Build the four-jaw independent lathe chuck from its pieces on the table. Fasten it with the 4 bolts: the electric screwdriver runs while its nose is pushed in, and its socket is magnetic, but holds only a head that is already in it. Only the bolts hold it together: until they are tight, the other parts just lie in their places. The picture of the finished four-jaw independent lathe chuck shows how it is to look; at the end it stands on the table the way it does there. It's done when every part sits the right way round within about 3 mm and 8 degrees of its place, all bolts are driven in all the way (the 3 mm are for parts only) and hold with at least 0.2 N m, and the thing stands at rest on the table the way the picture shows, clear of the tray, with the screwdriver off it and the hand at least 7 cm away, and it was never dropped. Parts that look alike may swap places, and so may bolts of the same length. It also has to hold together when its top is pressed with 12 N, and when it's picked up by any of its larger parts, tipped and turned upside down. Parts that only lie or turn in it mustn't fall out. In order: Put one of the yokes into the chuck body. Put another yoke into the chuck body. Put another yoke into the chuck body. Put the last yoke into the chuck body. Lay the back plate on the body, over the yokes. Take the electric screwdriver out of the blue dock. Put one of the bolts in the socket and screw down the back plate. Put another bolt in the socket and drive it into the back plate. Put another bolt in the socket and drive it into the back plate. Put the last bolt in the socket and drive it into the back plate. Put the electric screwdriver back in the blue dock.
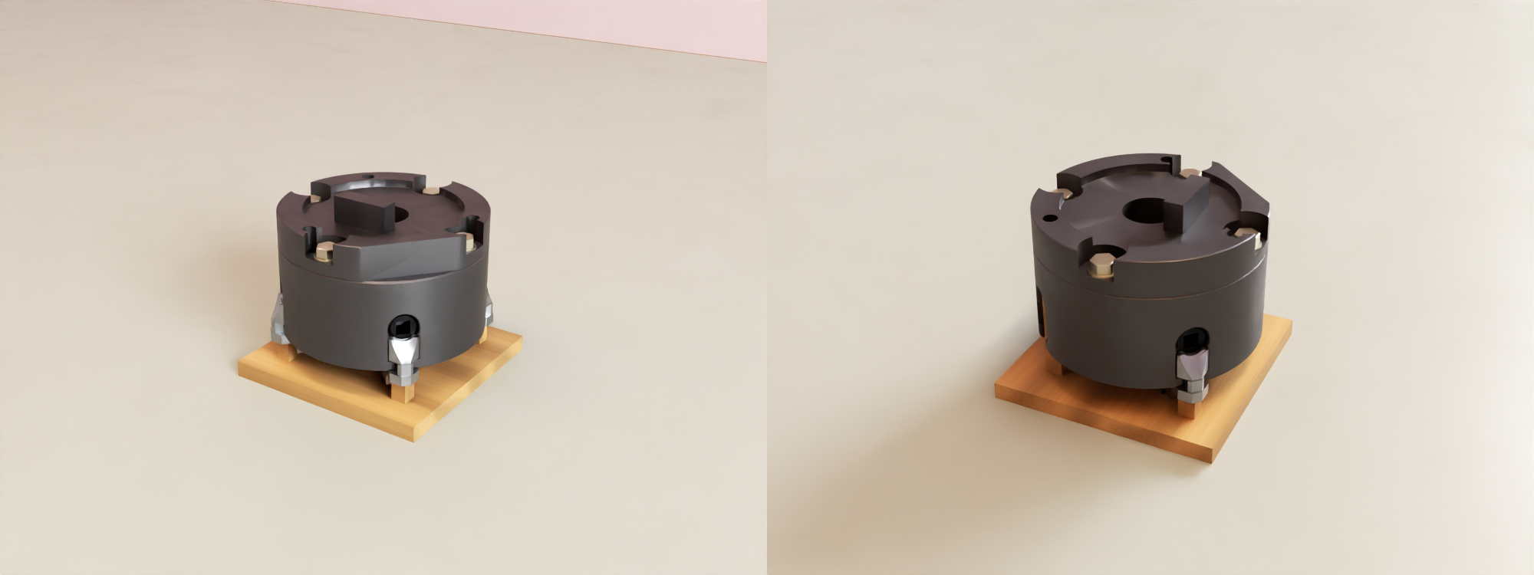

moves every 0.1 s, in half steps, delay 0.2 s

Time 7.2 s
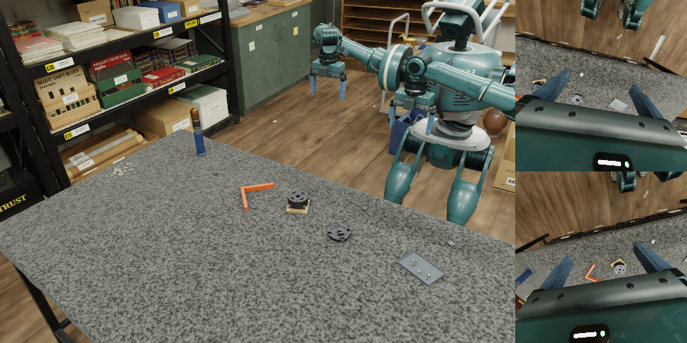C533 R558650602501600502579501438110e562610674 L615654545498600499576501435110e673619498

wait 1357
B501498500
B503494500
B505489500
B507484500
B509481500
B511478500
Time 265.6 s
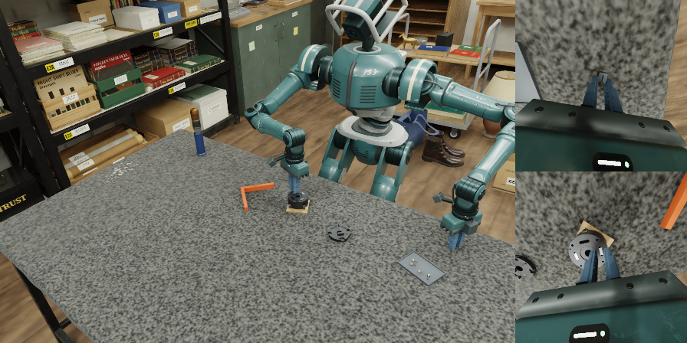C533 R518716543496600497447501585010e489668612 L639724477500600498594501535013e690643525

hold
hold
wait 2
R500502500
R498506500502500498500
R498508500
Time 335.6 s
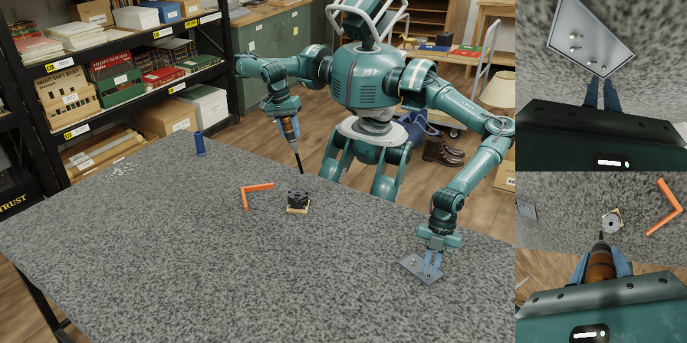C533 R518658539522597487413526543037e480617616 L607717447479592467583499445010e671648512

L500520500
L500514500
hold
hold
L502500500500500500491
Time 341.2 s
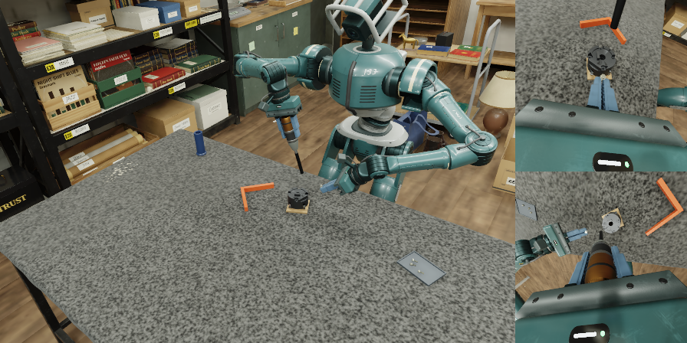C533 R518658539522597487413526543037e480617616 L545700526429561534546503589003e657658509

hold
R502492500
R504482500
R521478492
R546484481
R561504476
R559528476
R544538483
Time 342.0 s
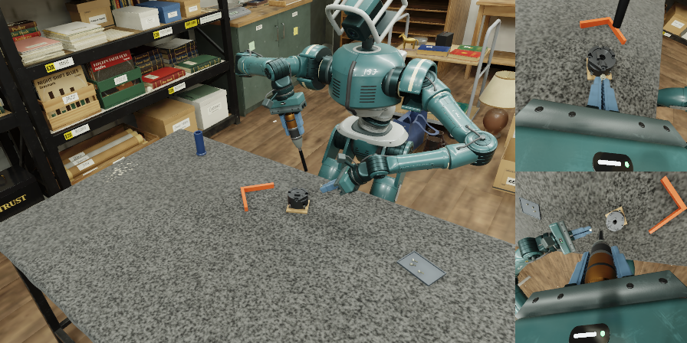C533 R522655538522597486413526543037e483615613 L545700526429561534546504589003e657658509

R525532491
R508518497
R502506500
hold
hold
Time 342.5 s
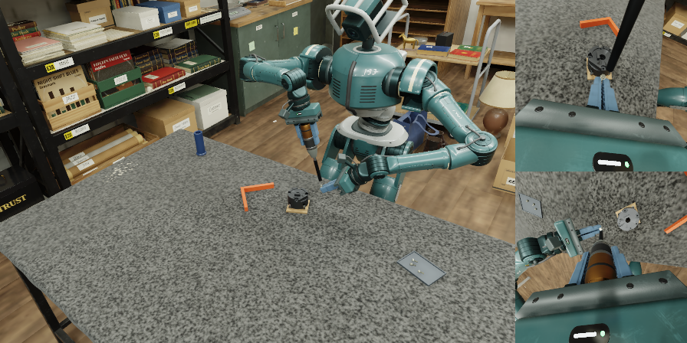C533 R534663533522597486413526543037e486618606 L545700526429561534546503589003e657658509

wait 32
L500498500
L500494504
L499488506502500500500
L499488508
L499486508
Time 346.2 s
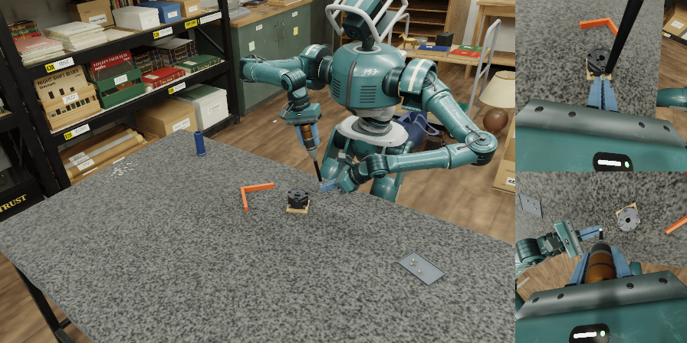C533 R534663533522597487413526543037e486618606 L545699526429561535546503589003e657657509

L500490504
L500494502
L500496504
L499498506
L496498502500500500500
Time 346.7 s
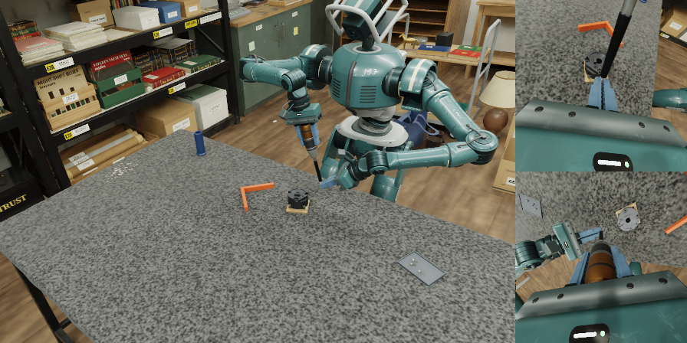C533 R534663533522597487413526543037e486618606 L545697528429561535546503589003e657656509

L496498498498500496500
L500498498493500487500
L504496500490500483500
L504496500490500483500
R502500498498492500500 L504496498492500483500e479478490
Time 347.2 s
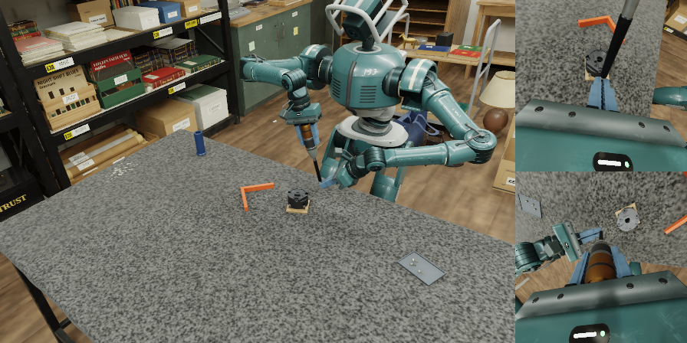C533 R533663533522597487413525543037e486617606 L545697528433567532546503589003e655655508

R500500498490464503500 L502496498495500487500
R500500500483436506500
R500500502481418508500 L500496500500500500500
R502502500477408510500e498510498
R500502500477404512500
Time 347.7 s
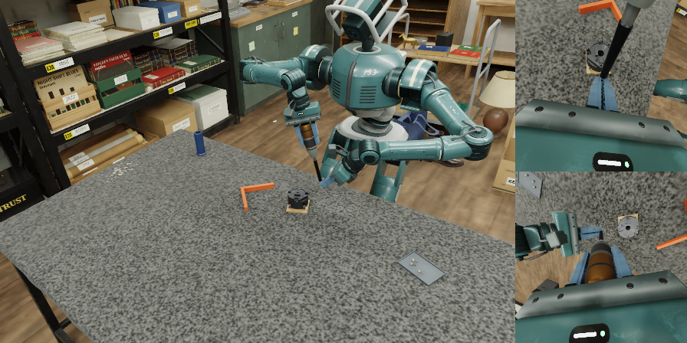C533 R534663533523596487403524509037e486619606 L545696527441576529546502589003e651651506

R500500500479414510500 L500496502
R500500500487444507500
R500498500494478503500
R500498500502508500500 L500498500
R500498500506522497500
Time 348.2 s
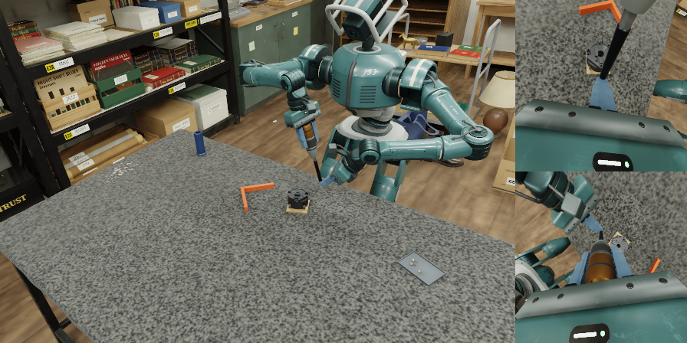C533 R535663532525596487421513441037e486622606 L545695527441576528546502589000e651650506

R500500500504516498500
hold
R500498502
hold
hold
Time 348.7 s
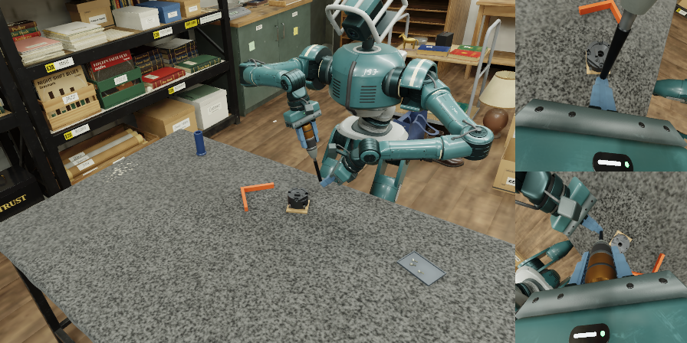C533 R535663532525596487415515449037e486622606 L545695527441576529546502589000e651650506

hold
hold
hold
hold
hold
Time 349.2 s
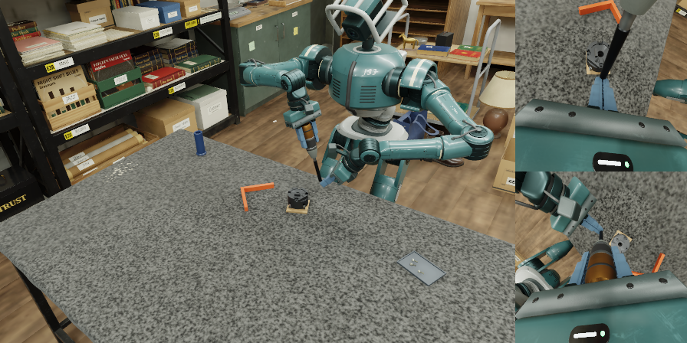C533 R535663533524596487415515449037e486622606 L545695527441576529546502589001e651650506

hold
hold
hold
hold
hold
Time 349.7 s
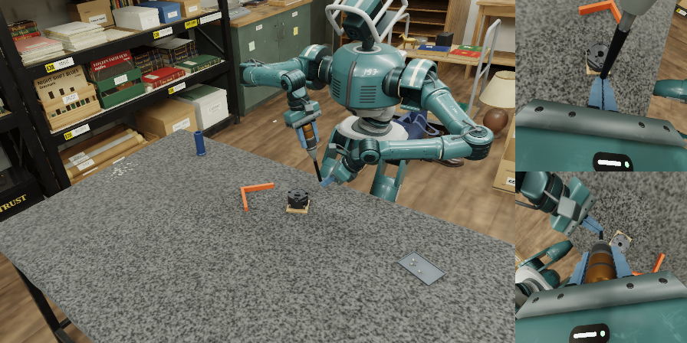C533 R535663533524596487415515449037e486622606 L545695527441576529546502589001e651650506

hold
hold
hold
hold
hold
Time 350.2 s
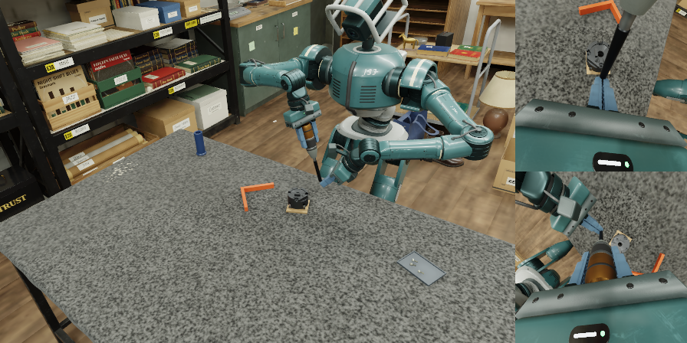C533 R535663533524596487415515449037e486622606 L545695527441576529546502589002e651650506

hold
hold
hold
hold
hold
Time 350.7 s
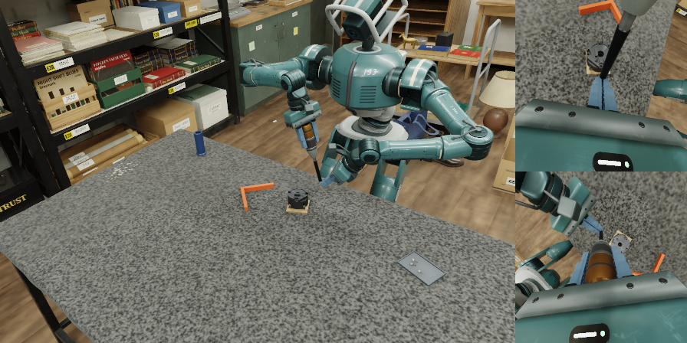C533 R535663533524596487415515449037e486622606 L545695527441576529546502589002e651650506

hold
hold
hold
hold
hold
hold
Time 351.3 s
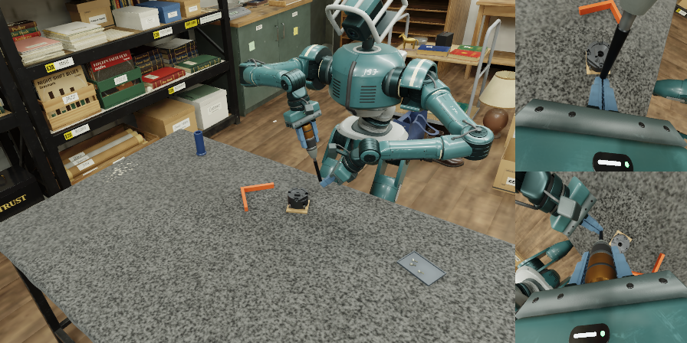C533 R535663532524596487415515449037e486622606 L545695527441576529546502589002e651650506

hold
hold
hold
hold
hold
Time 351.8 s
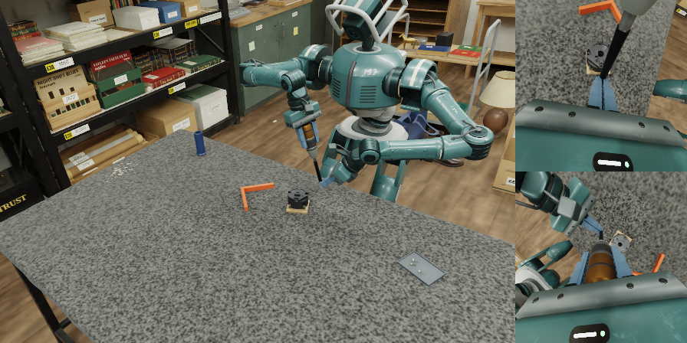C533 R535663532524596487415515449037e486622606 L545695527441576529546502589002e651650506

hold
hold
hold
hold
hold
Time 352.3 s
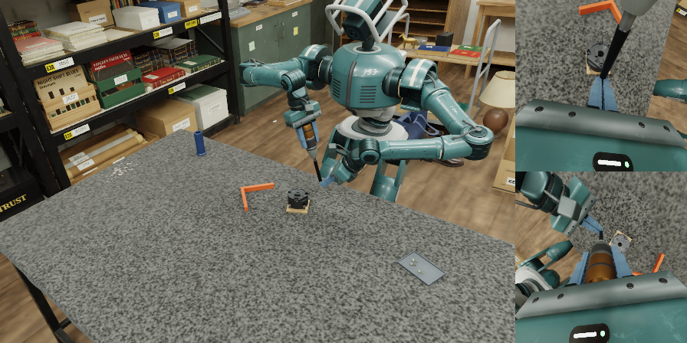C533 R535663533524596487415515449037e486622606 L545695527441576529546502589002e651650506

L500502500500500500515
L500502500500500500512
R500498500 L504500498
L513488493
R498494502 L526480485498500498504
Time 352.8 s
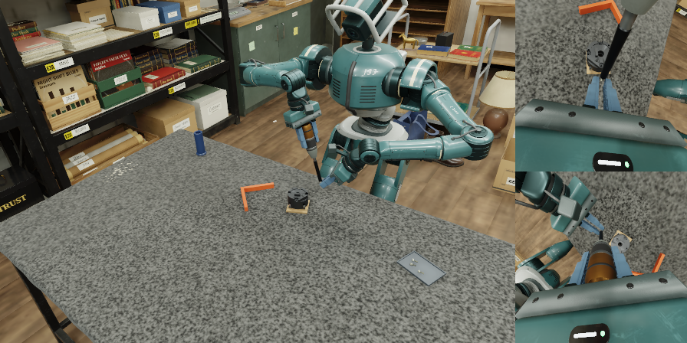C533 R535663533524596487415515449037e486622606 L545695527441576529546502589014e651650506

R494486503 L544480468495500493500
R483482508500508498500 L557486452493500487500
R472490513506530497500 L565494435490502479500
R466500517513550495500 L569504421487502472500
R468510517515560494500 L570508413485500472500
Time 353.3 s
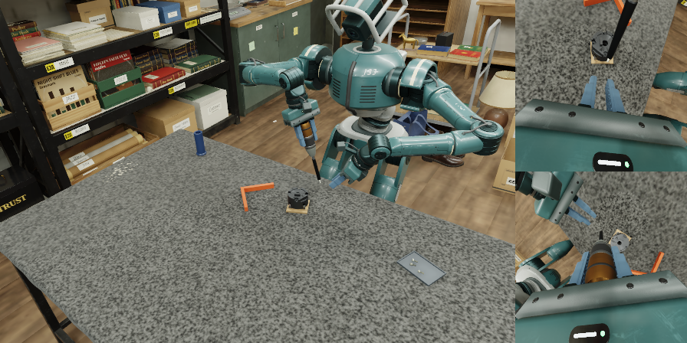C533 R533661533525596487414516452037e485621607 L554691520445580526546503589018e659647507

R472518515515562492500 L568512413485500472500
R476526514515562492500 L566514412485502472500e504482500
R481532512515562494500 L566518412485502472500
R485542510515560494500 L566520412485500472500
R489548507513550495500 L564522412485500472500
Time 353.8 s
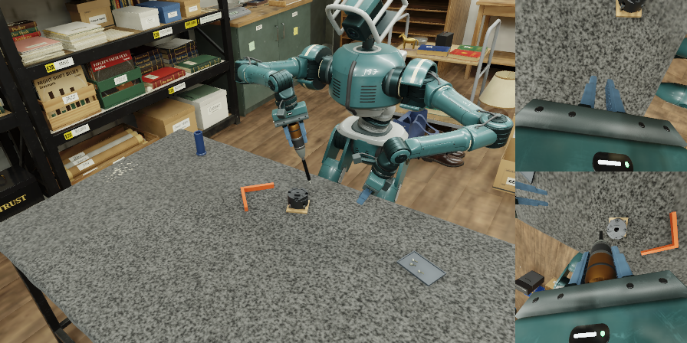C533 R524665538524596486403525506037e480621614 L573693498468594515548502588018e663642508

R494538503506528497500 L559520416485502472500
R498524502502510498500 L561524416485502472500
R500510500500502500500 L561528418485500472500
L563534418483500470500
L561540418483502470500
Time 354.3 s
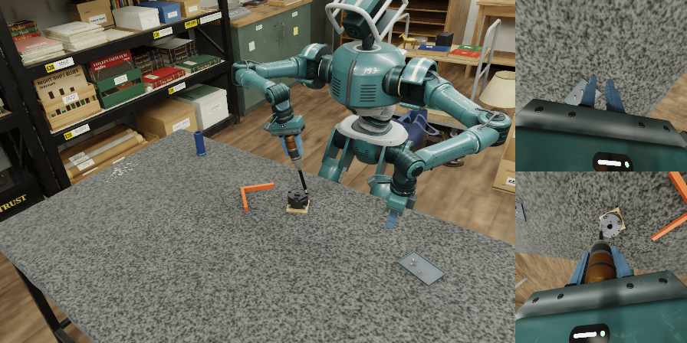C533 R521676540522597486413526542037e478625616 L590699474494600502550501587018e661641507

L554546423485502472500e467506490
L545554436486500476500
L533552451488500481500
L517542474
L505528490
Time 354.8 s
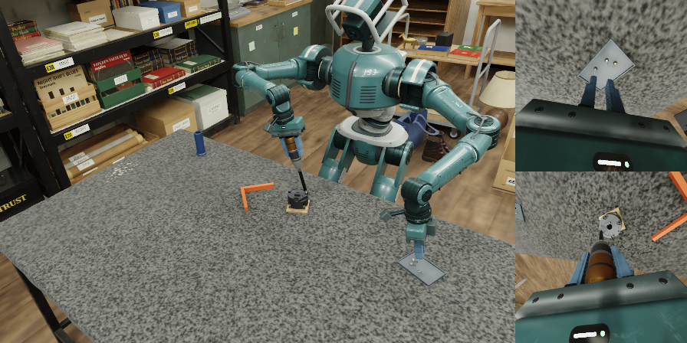C533 R521677540522597486413526543037e478626616 L604711454520597489550500587018e653643505

L500514498498500500500
hold
hold
hold
hold
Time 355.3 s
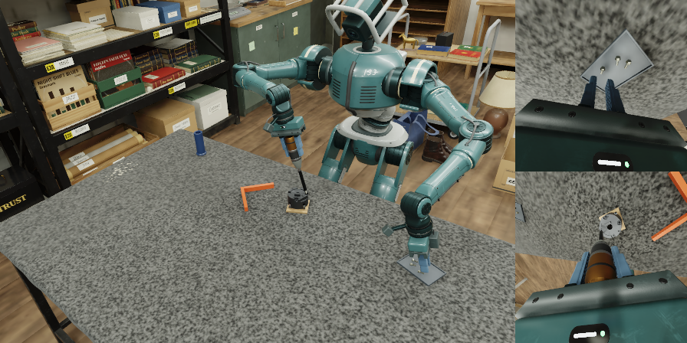C533 R521677539522597486413526542037e478626616 L607717450524596486550500587018e650645505

hold
hold
hold
hold
hold
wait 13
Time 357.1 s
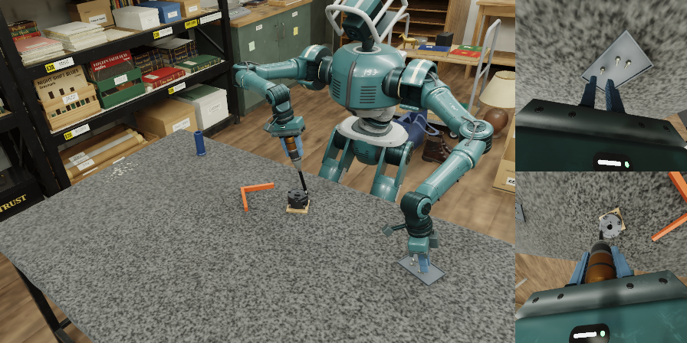C533 R521677539522597486413526542037e478626616 L607717450524596486550500587018e650645505

hold
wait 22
L500500500500500500494
R502502500 L500504498
R504506498e500496498 L500510498
R502508498 L498518500
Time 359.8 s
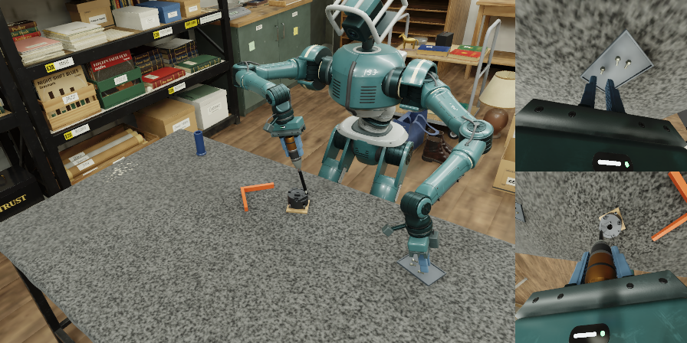C533 R521677539522597486413526542037e478626616 L607717450524596486550500587015e650645505

R502506498 L498522500500498500500
R500506500 L500520502
R500502500 L500510502
R496500500 L500504500
R496500500 L500502500500500500488
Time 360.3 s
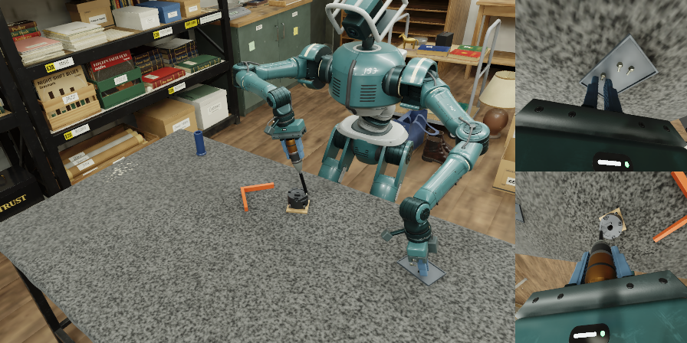C533 R522679539522597486413526542037e479626616 L606721450524596487549500587012e648647505

R500500502502502502500
R506498505501502506500
R510496499503500508500
R513494491507500513500
R517494488508500515500
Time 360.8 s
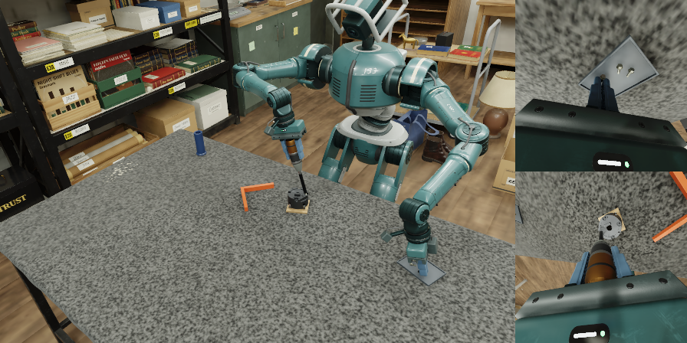C533 R522679539521597486413525543037e479626615 L606722450524596487549500587003e648647505

R523494488508500515500
R523496490508500517500
R523496490508500517500
R521498492506500515500
R517500492505500511500
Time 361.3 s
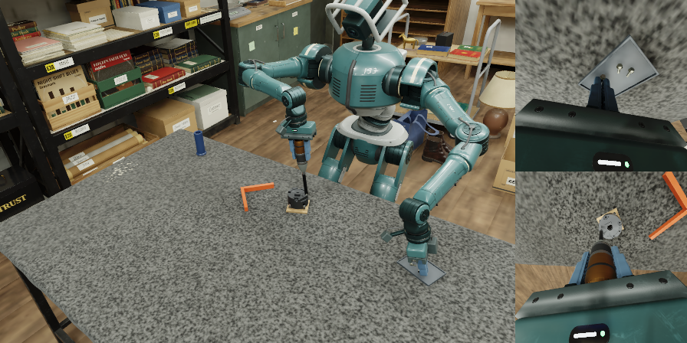C533 R526679537507600493411510544037e485621606 L606722450524596487549500587003e648647505

R509498495504500504500
hold
hold
hold
hold
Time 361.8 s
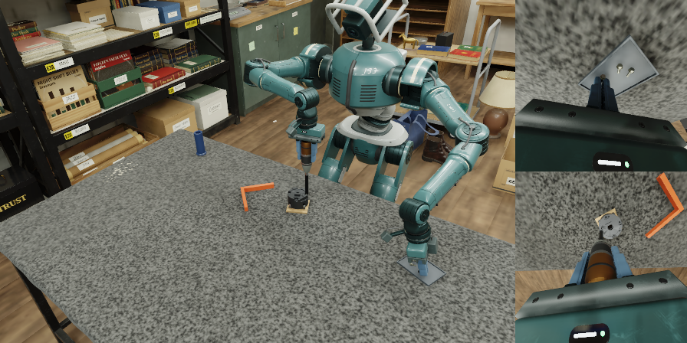C533 R530679535499600498410500545037e491619600 L606722450524596487549500587003e648647505

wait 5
R502500500 L500492500
R502504500 L500480500
R502508500 L495462506502500504500
R500508502 L484444516505500511500
R500508502 L470436535510500517500
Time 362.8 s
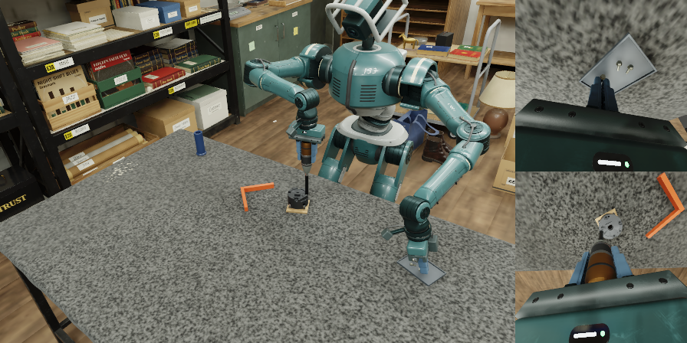C533 R530680535499600498410500545037e491619600 L606719450524596487549500587003e648646505

R500510500 L452438555515500528500
L438446572518500536500
R502508500 L431454581520498538500
L429462583520498536500
R500508500 L429468585520500536500
